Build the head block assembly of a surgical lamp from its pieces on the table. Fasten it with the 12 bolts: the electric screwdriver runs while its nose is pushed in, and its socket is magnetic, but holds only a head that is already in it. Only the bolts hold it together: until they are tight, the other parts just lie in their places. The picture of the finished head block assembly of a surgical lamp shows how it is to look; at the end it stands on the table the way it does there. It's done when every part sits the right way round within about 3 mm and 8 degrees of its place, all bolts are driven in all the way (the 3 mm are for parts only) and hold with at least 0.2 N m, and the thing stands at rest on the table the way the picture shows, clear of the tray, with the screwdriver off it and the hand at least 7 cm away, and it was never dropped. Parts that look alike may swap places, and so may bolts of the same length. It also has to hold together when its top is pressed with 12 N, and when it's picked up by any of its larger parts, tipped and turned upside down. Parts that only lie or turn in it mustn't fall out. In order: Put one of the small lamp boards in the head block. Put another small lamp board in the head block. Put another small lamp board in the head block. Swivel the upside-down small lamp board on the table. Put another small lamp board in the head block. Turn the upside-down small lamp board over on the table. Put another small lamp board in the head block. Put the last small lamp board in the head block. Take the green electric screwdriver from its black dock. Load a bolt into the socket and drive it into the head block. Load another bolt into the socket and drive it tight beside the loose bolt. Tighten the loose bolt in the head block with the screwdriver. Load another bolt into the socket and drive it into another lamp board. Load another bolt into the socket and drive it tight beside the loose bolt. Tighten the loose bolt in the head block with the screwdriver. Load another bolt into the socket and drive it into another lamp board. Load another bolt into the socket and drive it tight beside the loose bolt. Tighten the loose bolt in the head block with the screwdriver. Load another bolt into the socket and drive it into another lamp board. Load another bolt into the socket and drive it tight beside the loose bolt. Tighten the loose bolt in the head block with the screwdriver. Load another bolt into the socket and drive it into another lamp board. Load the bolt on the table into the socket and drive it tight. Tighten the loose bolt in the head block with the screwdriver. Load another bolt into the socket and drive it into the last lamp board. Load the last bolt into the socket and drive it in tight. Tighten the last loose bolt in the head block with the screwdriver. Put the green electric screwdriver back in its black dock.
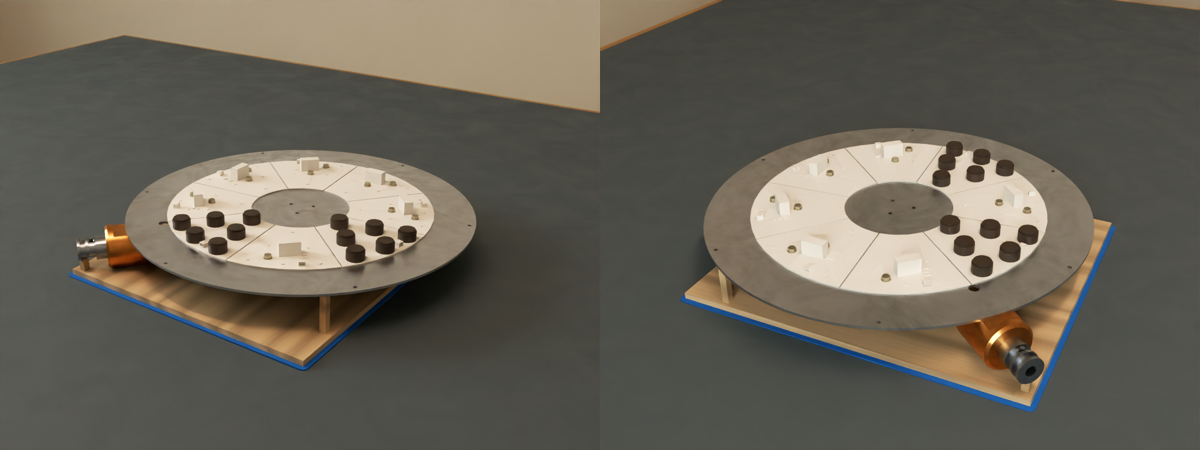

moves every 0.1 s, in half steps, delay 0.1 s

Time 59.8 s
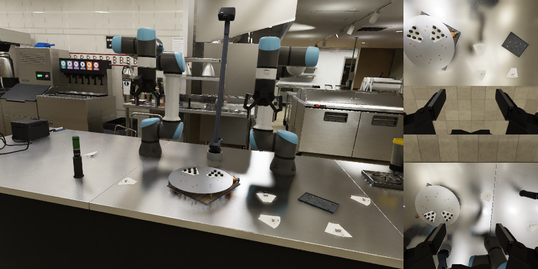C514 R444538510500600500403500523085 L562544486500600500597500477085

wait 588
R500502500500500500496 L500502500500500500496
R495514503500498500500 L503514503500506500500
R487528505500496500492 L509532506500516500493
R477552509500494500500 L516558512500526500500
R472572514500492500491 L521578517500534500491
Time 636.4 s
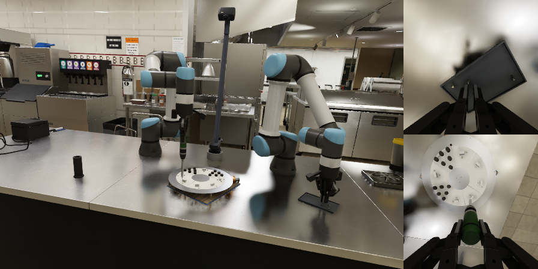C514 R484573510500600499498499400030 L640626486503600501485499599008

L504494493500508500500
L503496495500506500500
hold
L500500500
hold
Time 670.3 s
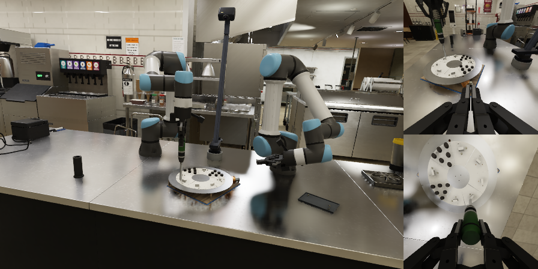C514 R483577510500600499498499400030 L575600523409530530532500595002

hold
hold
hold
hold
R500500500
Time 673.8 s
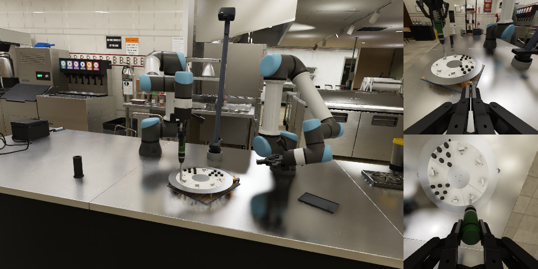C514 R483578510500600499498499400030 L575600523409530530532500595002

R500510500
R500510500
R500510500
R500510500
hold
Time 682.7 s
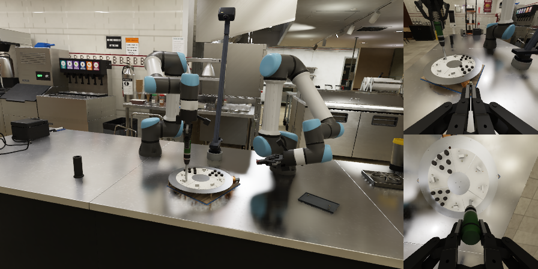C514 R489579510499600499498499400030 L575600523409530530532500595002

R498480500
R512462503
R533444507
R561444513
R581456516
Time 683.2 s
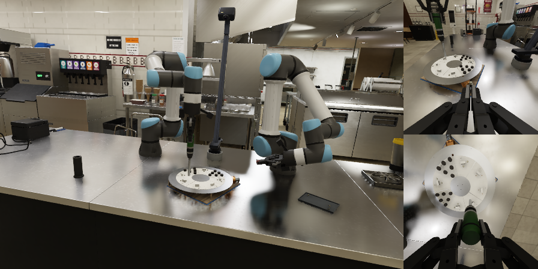C514 R496569512499600499498499400030 L575600523409530530532500595002

R594468519
R596470519
R598466520
R598466520
R596468521
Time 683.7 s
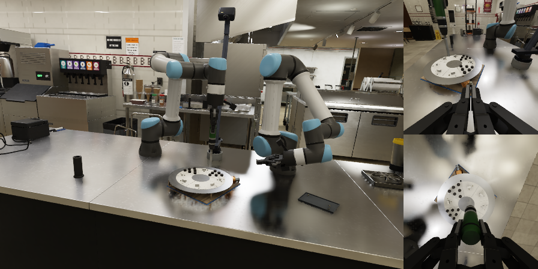C514 R522560517499600499498499400030 L575600523409530530532500595002

R598468521
R594472519
R595474517
R596472519
R598470521
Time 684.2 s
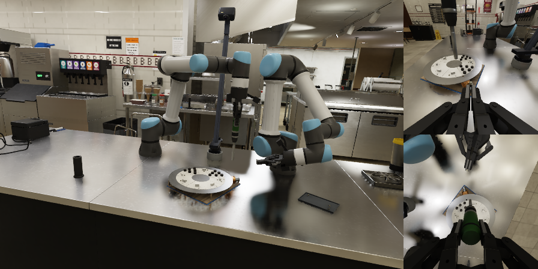C514 R548552523499600499498499400030 L575600523409530530532500595002

R596472519
R590480512
R577490503
R559502494
R538506488
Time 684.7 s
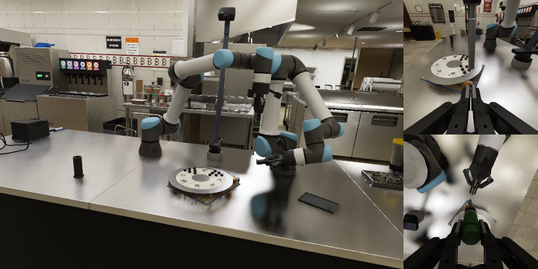C514 R569548526499600499498499400030 L575600523409530530532500595002

R523506491
R511502496
hold
hold
hold
hold
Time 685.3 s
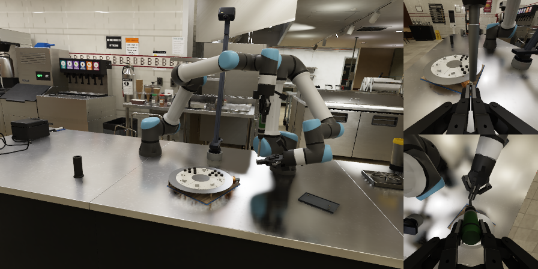C514 R574549524499600499498499400030 L575600523409530530532500595002

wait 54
R498502500
R494510499
R490514498
R492512498
R498506498 L500498500
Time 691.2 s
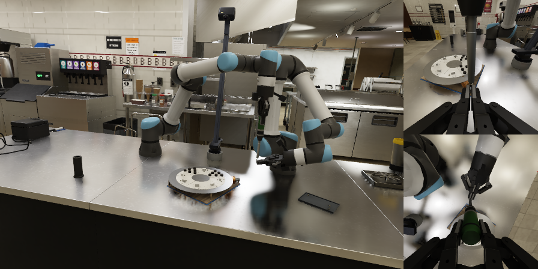C514 R572552524499600499498499400030 L575600523409530530532500595002

R504504499
R504504499
R498504498
R494502499
R493502503
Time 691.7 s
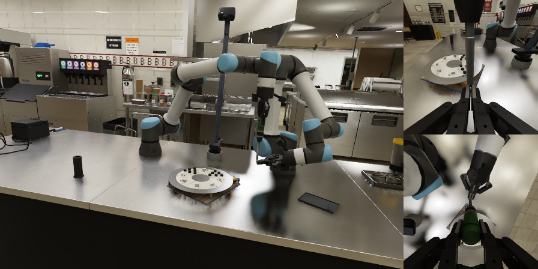C514 R572552523499600499498499400030 L575600523410530530532500595002

R496502507
R503502507
R506502501 L502498500
R503502497
R499502494 L500500500
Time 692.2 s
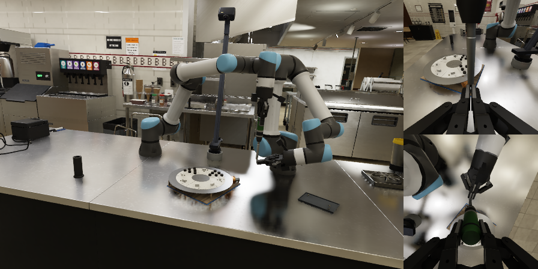C514 R572552524499600498498498400030 L575600523410530530532500595002

R497500497
R498500500498508500500
R500500500498532500500
R502502500500558502500
R504502501500582502500
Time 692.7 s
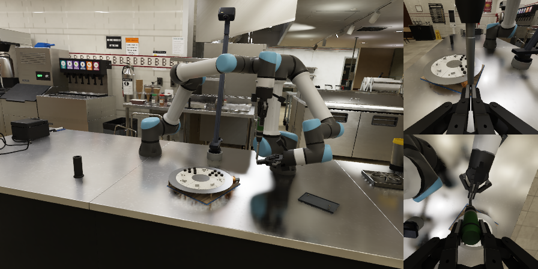C514 R572553524500600499488499401030 L575600523409530530532500595002

R502502500498596500500
R502502500498600500500
R502502500498596500500
R502504500500586500500
R500504498500560500500
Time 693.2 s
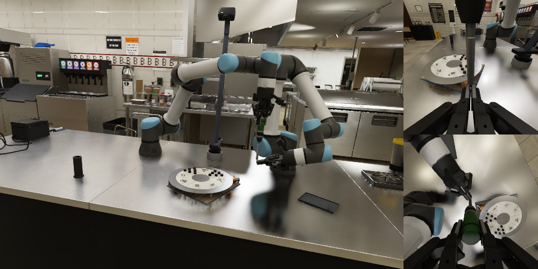C514 R572553524498600500412498452030 L575600523410530530532500595002

R500504498500500498500
R500502500500446498500
R500502500498418500500
R500502500498412500500
R500502500500420498500
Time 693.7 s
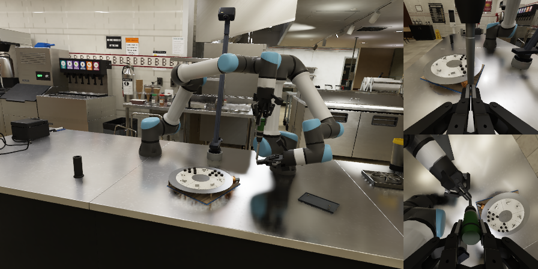C514 R572553524498600500422498438030 L575600523410530530532500595002

R498502500500436498500
R500502500498464500500
hold
hold
hold
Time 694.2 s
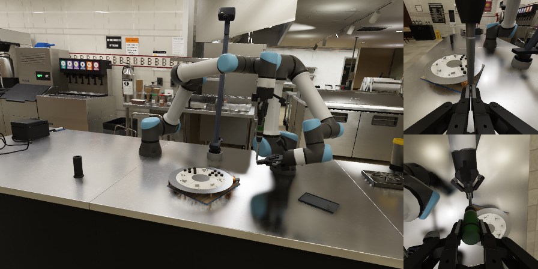C514 R572553524498600499457499410030 L575600523410530530532500595002

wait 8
R500502498500480500500
R500502500500452500500
R500504500498428498500
R502504500498408498500
R502502498500400498500
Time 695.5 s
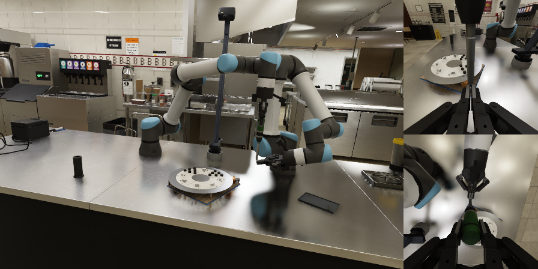C514 R572553524499600499487499401030 L575600523410530530532500595001

R502502498500396498500
R502498498500404498500
R502500498498418500500
R500498500500512500500 L500500500
hold
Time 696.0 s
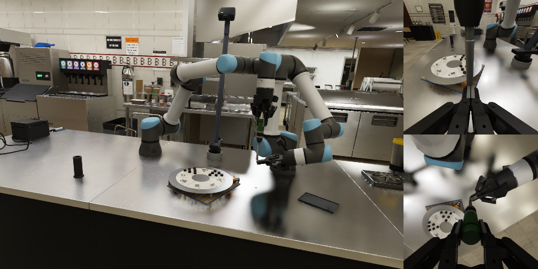C514 R572553524500600499568499427030 L575600523409530530532500595000

hold
hold
hold
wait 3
R500496500500502500500
R500486500500508500500
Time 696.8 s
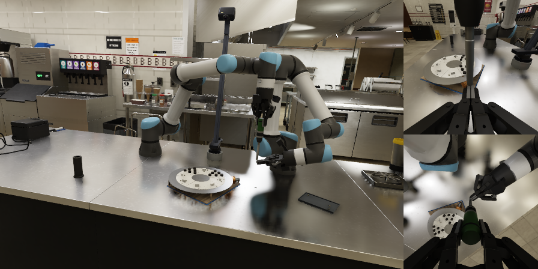C514 R572553524500600499552499415030 L575600523409530530532500595000

R500480500500520500500
R502484500500540500500
R504490499500554500500
R504492499500552500500
R504494501500544500500
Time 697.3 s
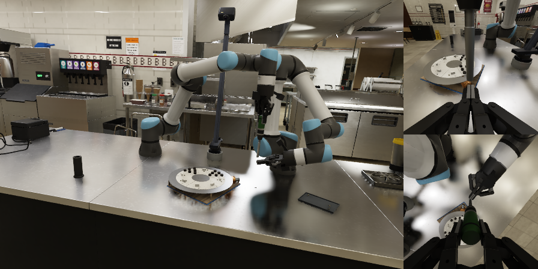C514 R573550523499600499518499402030 L575600523409530530532500595000

R504496501500532500500
R502496500500520500500
R500496500500512500500
R500498500500508498500
hold
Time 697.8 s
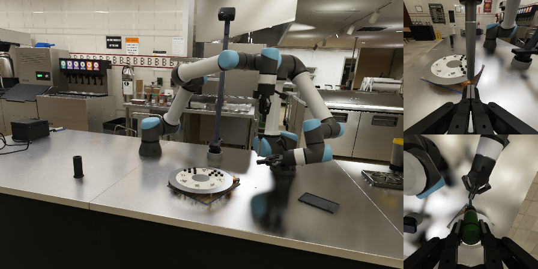C514 R573549524499600499499499400030 L575600523409530530532500595000

R500498500
hold
hold
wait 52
L500500500500500500509
hold
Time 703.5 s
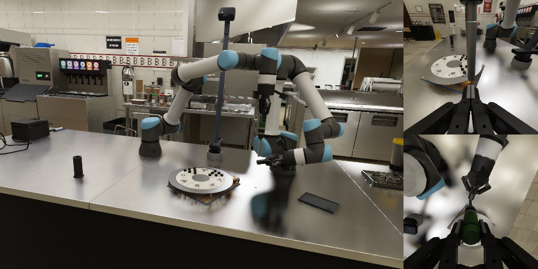C514 R573549524500600499499499400030 L575600523409530530532500595000

hold
L511502496506498491500
L525506489514494481500
L542512476525486469500
L556518467534480456500
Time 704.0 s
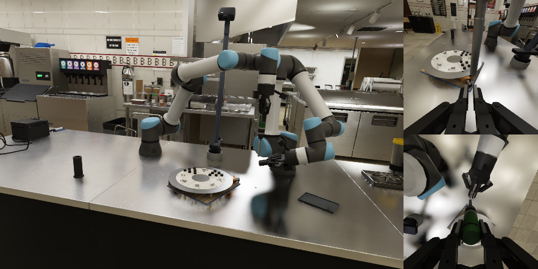C514 R573549524500600499499499400030 L579601521412536530528490595008

L570518462538474447500
L576518459539468443500
L579520458537462443500
L578520460535460442500
L578520462533456444500
